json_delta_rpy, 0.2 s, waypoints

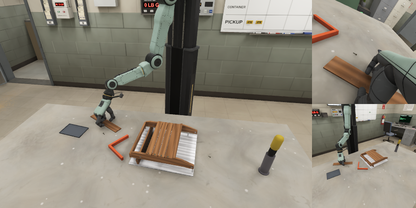R 601 -77 -2, -4 14 -99, 100 1 -4, 25, tips 22 25 129, 22 87 130, 8 53 80, -14 49 72. Base. Camera 1147 823 768, -64 -56 -53, -65 76 -1

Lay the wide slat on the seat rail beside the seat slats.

{"arm": {"position": {"x": 0.0, "y": 0.0, "z": 8.9}, "grip": 0.09, "thumb": {"thumb_x": 0.0, "thumb_y": 7.5, "thumb_z": -2.0}, "index": {"index_x": 0.8, "index_y": -6.8, "index_z": -1.2}, "middle": {"middle_x": 0.0, "middle_y": 0.5, "middle_z": -2.9}, "ring": {"ring_x": 0.0, "ring_y": 1.0, "ring_z": -3.0}}}
